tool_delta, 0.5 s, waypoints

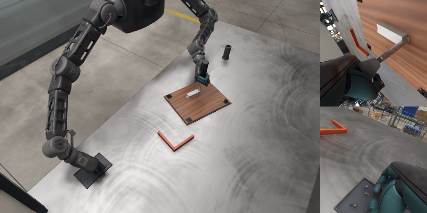R -283 944 449, 11 97 23, 89 0 -45, 6, tips 17 32 106, 18 62 108, 7 44 74, -10 40 66. L 276 839 872, 75 27 -61, 66 -34 67, 0, tips 36 -64 102, 20 -34 73, 6 -34 72, -9 -30 68. Base. Camera 962, 0 76 65, 100 0 0

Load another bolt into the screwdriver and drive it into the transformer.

R500499500500500500501t500500500i500500500m500500500r500500499 L505498500499499500500t498489494i501491482m500491481r500488480
